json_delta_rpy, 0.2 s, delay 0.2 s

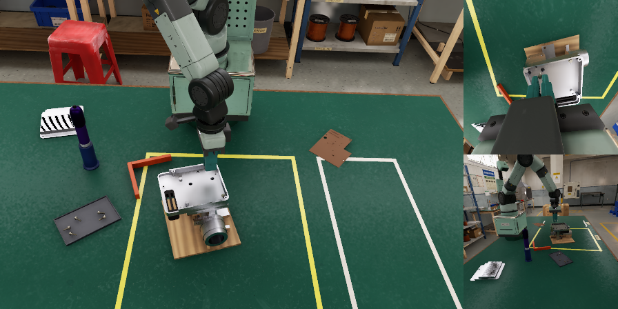R 405 3 169, 1 0 -100, 97 23 1, 8. Camera 1090 14 869, -72 4 -70, 1 100 5

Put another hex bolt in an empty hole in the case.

{"arm": {"position": {"x": -0.1, "y": 0.0, "z": -8.8}, "rotation": {"roll": 0.0, "pitch": -0.1, "yaw": 0.1}, "grip": 0.06}}
